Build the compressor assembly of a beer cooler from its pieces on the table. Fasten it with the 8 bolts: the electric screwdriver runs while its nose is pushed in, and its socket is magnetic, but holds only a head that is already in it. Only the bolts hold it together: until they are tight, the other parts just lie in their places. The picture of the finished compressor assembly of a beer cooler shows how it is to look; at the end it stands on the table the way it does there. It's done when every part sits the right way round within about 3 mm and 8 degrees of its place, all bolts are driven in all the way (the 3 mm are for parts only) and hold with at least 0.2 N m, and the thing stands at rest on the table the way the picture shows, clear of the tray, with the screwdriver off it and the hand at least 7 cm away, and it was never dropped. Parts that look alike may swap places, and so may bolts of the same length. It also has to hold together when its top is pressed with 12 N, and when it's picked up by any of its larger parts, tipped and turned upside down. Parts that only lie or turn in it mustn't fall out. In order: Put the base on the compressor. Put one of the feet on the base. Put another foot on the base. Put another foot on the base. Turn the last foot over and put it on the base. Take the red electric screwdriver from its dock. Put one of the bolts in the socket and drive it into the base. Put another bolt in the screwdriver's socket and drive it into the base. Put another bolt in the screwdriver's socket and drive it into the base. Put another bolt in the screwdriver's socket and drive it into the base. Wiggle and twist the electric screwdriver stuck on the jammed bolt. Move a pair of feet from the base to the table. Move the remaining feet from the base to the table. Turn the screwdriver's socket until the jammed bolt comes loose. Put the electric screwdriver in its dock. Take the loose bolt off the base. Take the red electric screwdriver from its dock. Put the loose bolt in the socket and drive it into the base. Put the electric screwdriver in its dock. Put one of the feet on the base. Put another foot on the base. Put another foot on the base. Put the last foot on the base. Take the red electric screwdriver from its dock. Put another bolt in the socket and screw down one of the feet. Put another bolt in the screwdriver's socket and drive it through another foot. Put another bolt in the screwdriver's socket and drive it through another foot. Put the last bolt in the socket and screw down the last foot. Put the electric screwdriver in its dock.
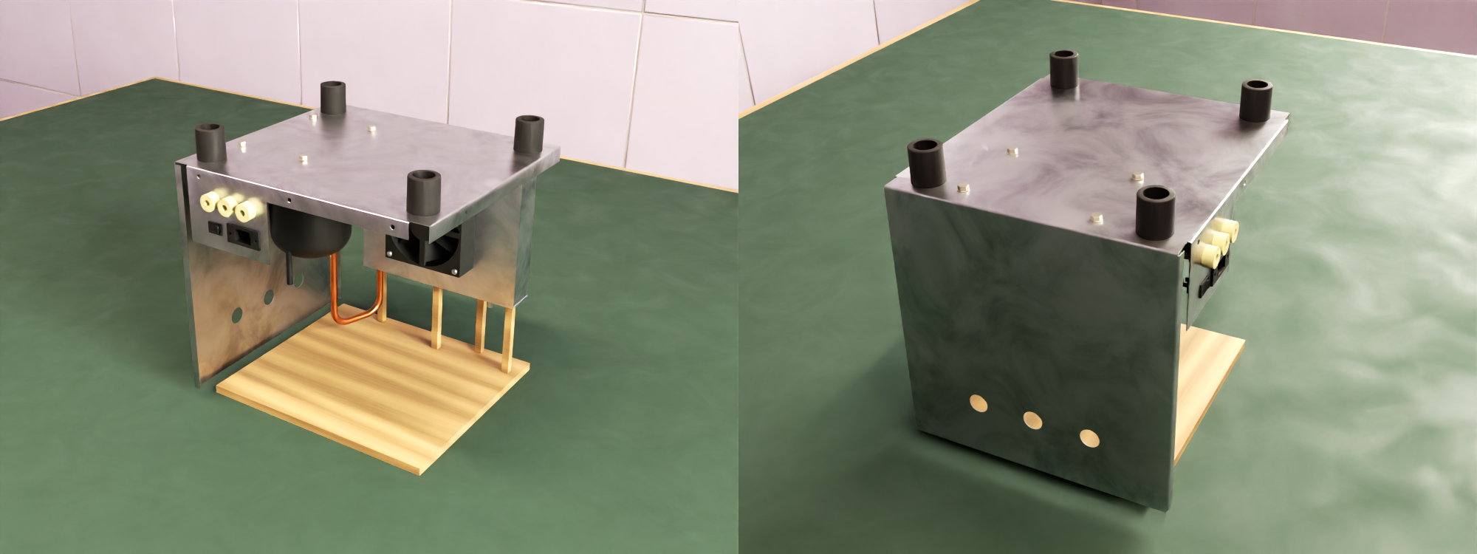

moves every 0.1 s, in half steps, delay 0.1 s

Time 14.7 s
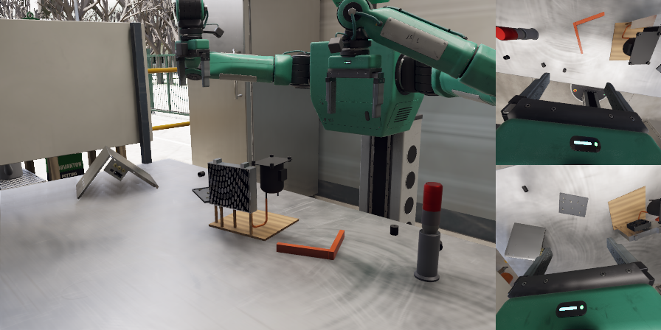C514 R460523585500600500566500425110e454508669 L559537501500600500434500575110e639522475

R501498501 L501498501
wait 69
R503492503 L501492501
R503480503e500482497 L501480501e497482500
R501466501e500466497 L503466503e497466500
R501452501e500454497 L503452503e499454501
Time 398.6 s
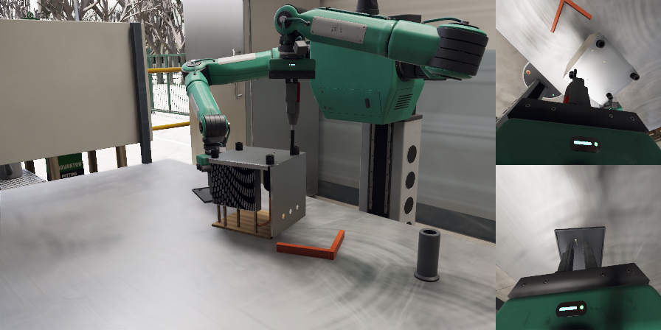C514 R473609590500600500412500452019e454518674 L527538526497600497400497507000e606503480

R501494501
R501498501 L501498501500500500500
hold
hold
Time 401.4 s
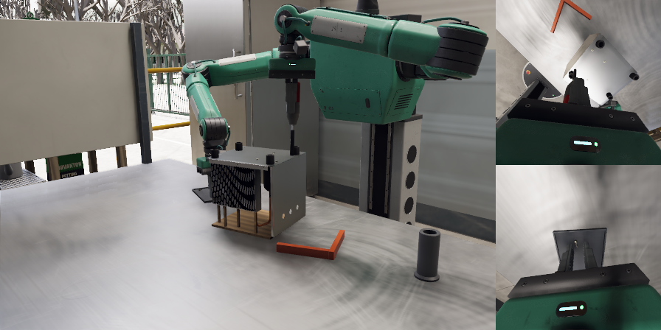C514 R473612590500600500412500452019e454519673 L527538526497600497400497507000e606503480

hold
hold
hold
R501504501
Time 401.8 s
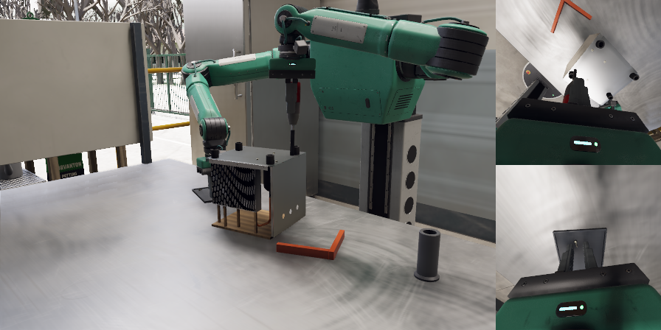C514 R473612590500600500412500452019e454519673 L527538526497600497400497507000e606503480

R501506501
R503510500
R503512500
R501514501
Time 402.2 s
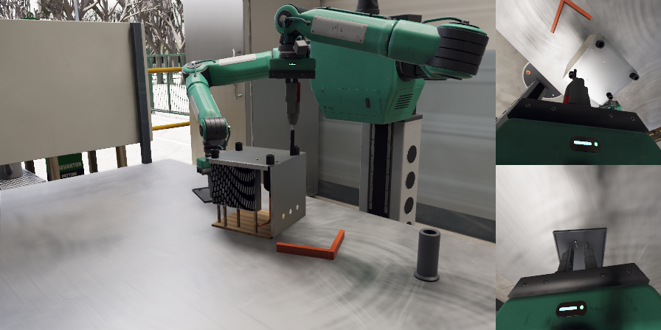C514 R473612590500600500412500452019e454520673 L527538526497600497400497507000e605503480

R501516501
hold
hold
hold
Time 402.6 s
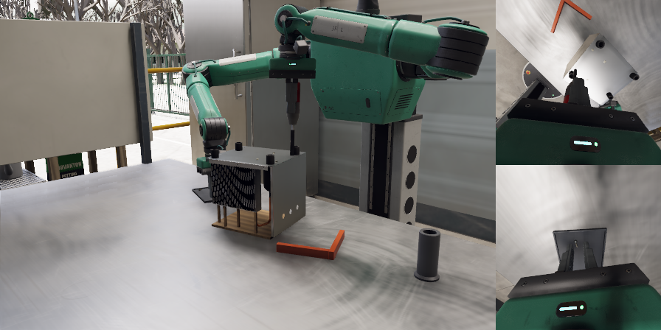C514 R473612590500600500412500452019e454520673 L527538526497600497400497507000e605503480

hold
hold
hold
hold
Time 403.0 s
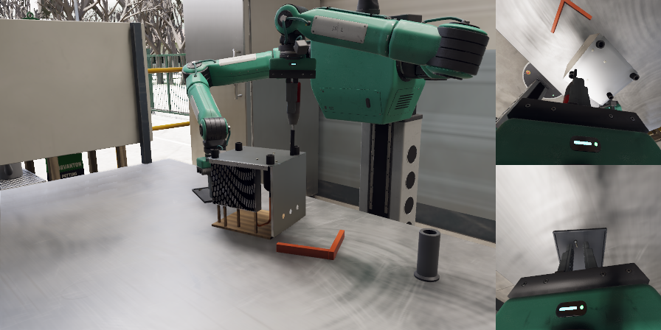C514 R473612590500600500412500452019e454520673 L527538526497600497400497507000e605503480

hold
hold
hold
hold
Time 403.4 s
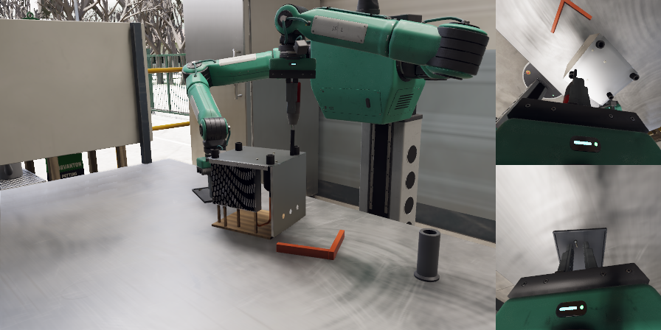C514 R473612590500600500412500452019e454520673 L527538526497600497400497507000e605503480

hold
hold
hold
hold
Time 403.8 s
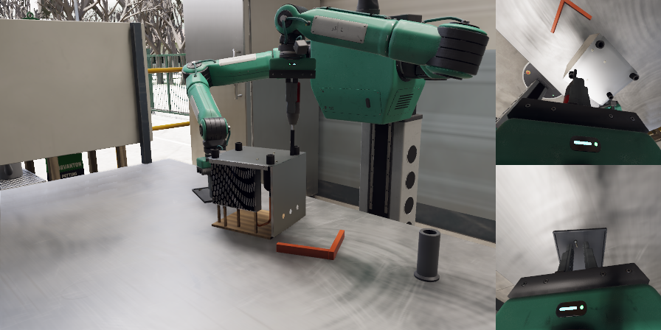C514 R473612590500600500412500452019e454520673 L527538526497600497400497507000e605503480

hold
hold
hold
hold
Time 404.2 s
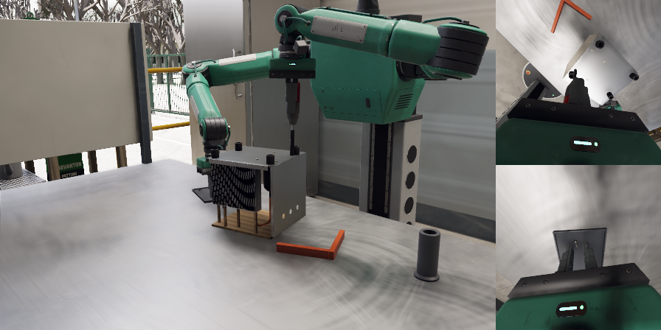C514 R473612590500600500412500452019e454520673 L527538526497600497400497507000e605503480

hold
hold
hold
hold
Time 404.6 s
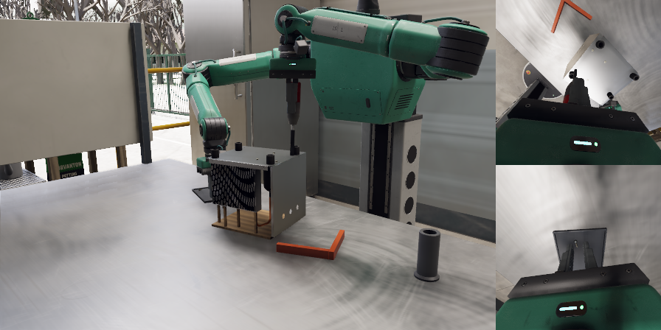C514 R473612590500600500412500452019e454520673 L527538526497600497400497507000e605503480

hold
hold
hold
hold
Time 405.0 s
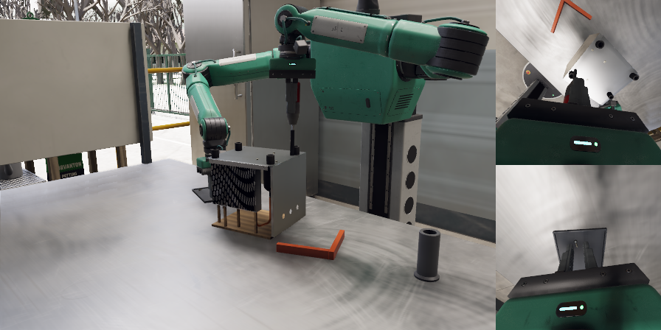C514 R473612590500600500412500452019e454520673 L527538526497600497400497507000e605503480

hold
hold
hold
hold
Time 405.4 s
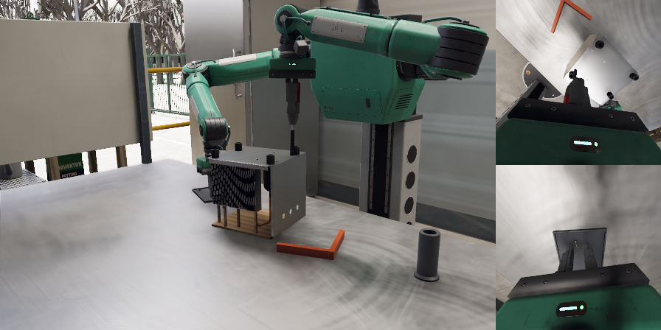C514 R473612590500600500412500452019e454520673 L527538526497600497400497507000e605503480

hold
hold
hold
hold
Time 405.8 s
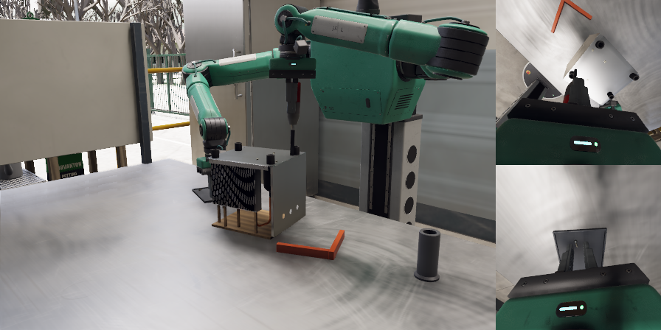C514 R473612590500600500412500452019e454520673 L527538526497600497400497507000e605503480

hold
hold
hold
hold
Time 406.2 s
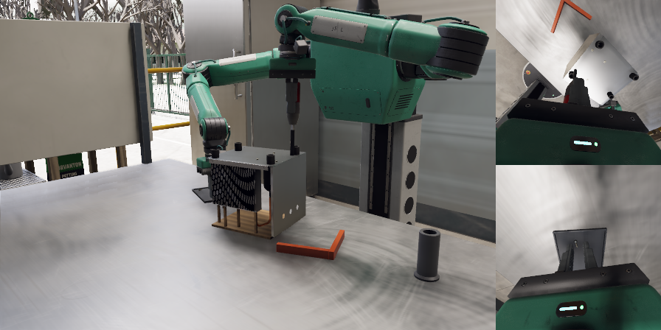C514 R473612590500600500412500452019e454520673 L527538526497600497400497507000e605503480

hold
hold
hold
hold
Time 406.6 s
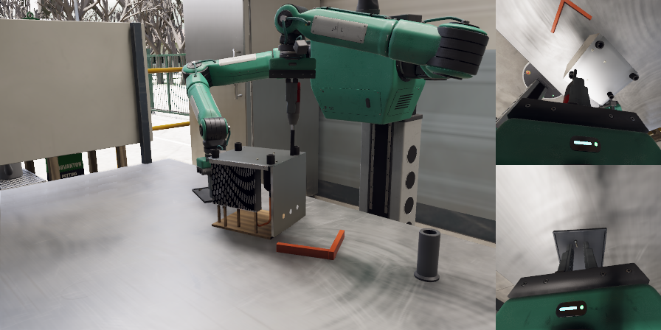C514 R473612590500600500412500452019e454520673 L527538526497600497400497507000e605503480

hold
hold
hold
hold
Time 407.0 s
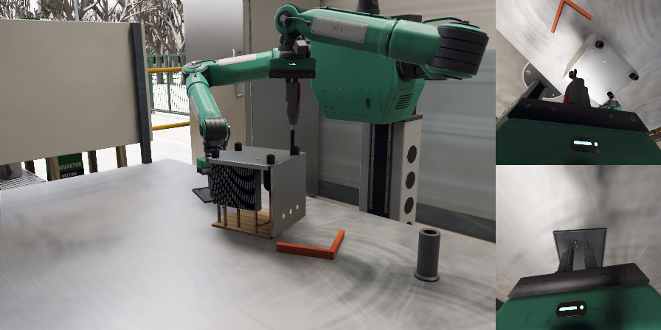C514 R473612590500600500412500452019e454520673 L527538526497600497400497507000e605503480

hold
hold
hold
R501514501
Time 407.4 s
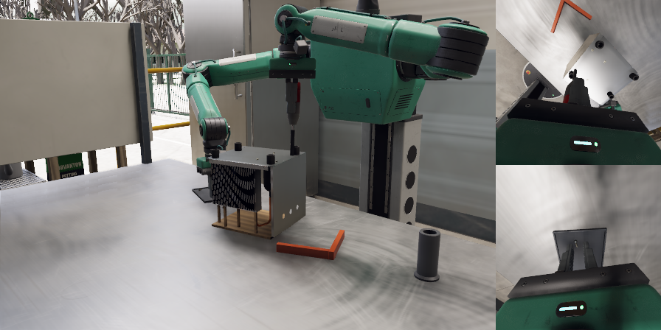C514 R473612590500600500412500452019e454520673 L527538526497600497400497507000e605503480

R501508501
R501500501
R501488501
R500472503
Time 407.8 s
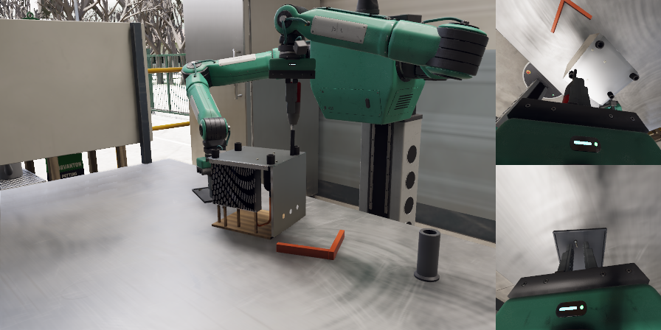C514 R473611590500600500412500452019e454519673 L526538526497600497400497507000e606503480

R501462501
R504456499497500500500
R504448496495500497500
R504438496489500494500
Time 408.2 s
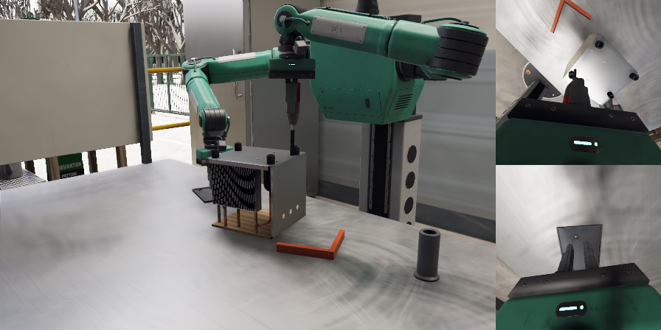C514 R473602589501600498412500452019e454515676 L526538526497600497400497507000e606503480

R507424496485500492500e501472537
R509412495481502490500 Le499502501
R509400489478502487500
R509394486475500487488 L503498503
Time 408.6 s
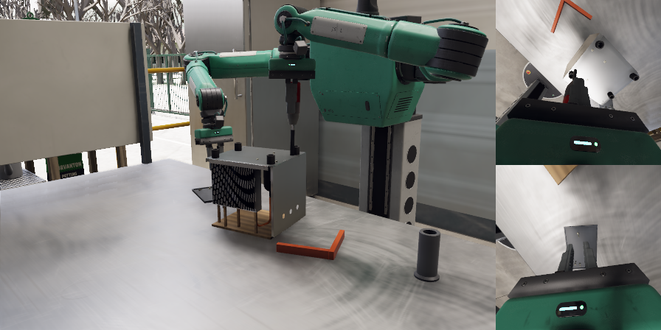C514 R475583588508598484412499453019e455509686 L526538526497600497400497507000e606503480

R511396488475500487500e509476543
R511400485477502486500
R518412476477502486500
R528432462477500489500
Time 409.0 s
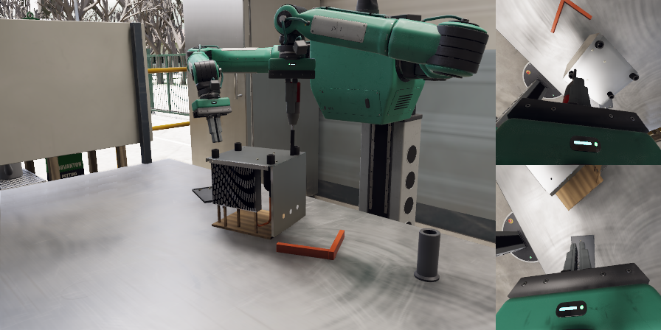C514 R477562584517593467412500453005e456505694 L527538526497600497400497507000e606502480

R537450443477500489500
R548468428477502486500e491504460
R554482417475502487500
R558490408475500487500
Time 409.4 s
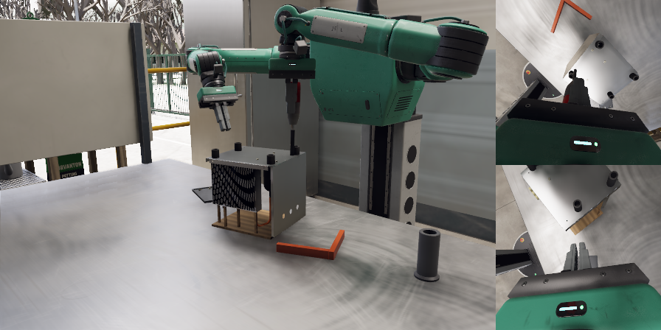C514 R486554569525584451411499454005e455506687 L527538526497600497400497507000e606503480

R560494406475500487500
R562496407475502487500
R562496407474502489500
R560496408474502489500e500526425
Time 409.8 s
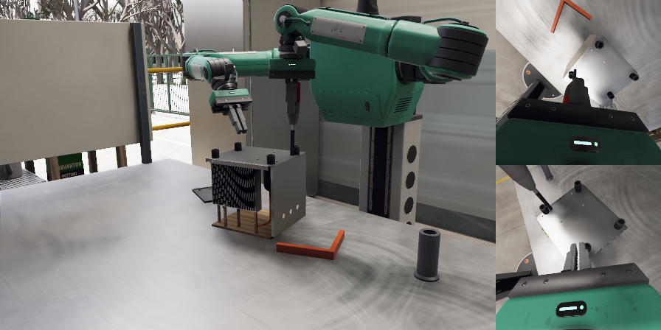C514 R499553548532571437411500455005e453511672 L527538526497600497400497507000e606503480

R556498415477502489500
R549506426481500490500
R539520441486500494500
R528526453490502495500
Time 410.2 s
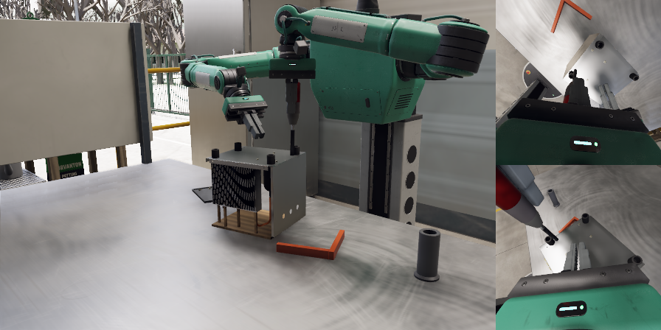C514 R509555532536559428411500455005e454517658 L527538526497600497400497507000e606502480

R519530473
R509530486
R506524495
R503516500e502504493
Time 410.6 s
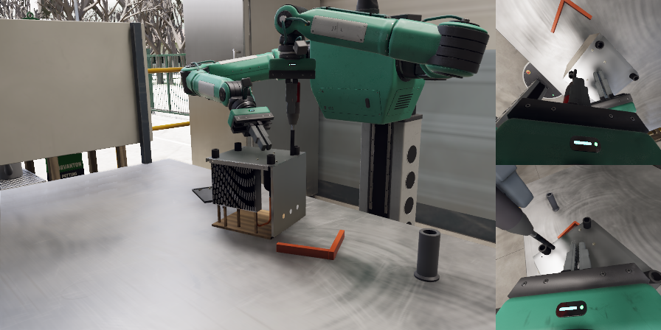C514 R512561527536557427410500456005e455522653 L527538526497600497400497507000e606502480

R501510501
R501506501
hold
hold
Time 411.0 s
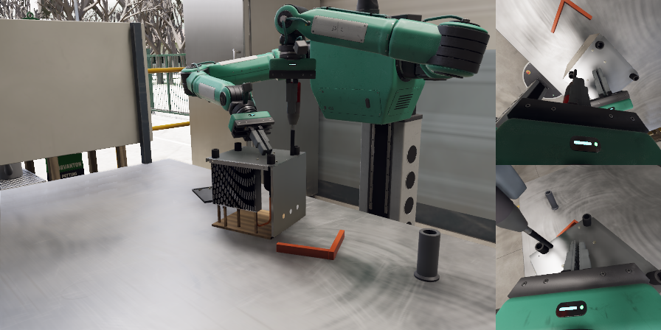C514 R512563527536557427410500456005e455522653 L527538526497600497400497507000e606502480

hold
hold
hold
hold
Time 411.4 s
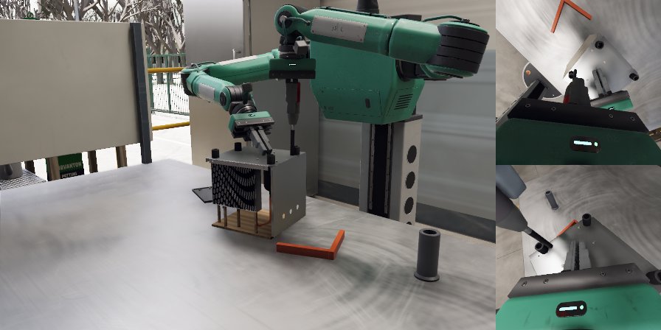C514 R512563527536557427410500456005e455522653 L527538526497600497400497507000e606502480

R503502503
R503504503
R501506501
R501504501
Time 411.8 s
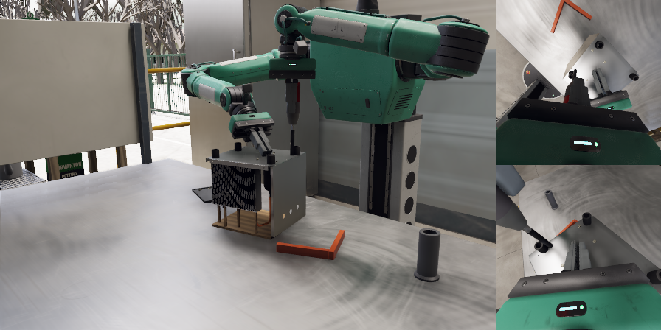C514 R512564527536557427410500456005e456522653 L527538526497600497400497507000e606502480

R501506501
R503508503
hold
hold
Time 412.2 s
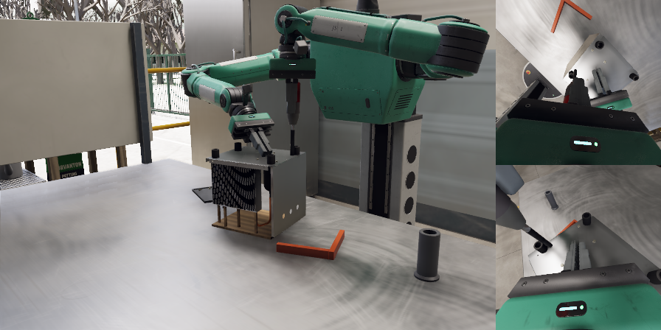C514 R512564527536557426410500456005e456523653 L527538526497600497400497507000e606502480

hold
hold
hold
hold
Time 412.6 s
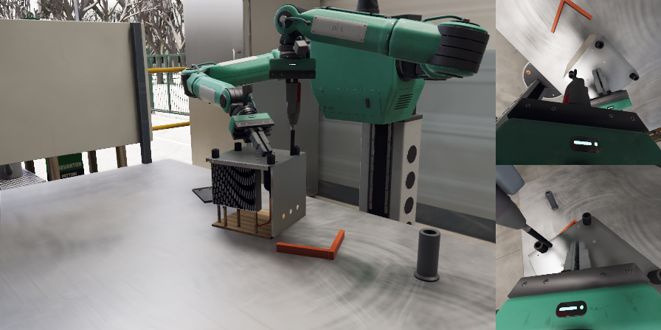C514 R512564527537556426410500456005e456523653 L527538526497600497400497507000e606502480

R501510501
R501512501
R500514503
R500516503
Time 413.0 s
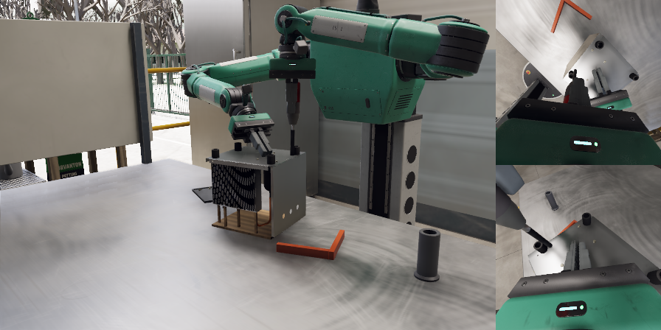C514 R512564527537556426410499456005e456523653 L527538526497600497400497507000e606502480

R501518504
R503518503
hold
hold
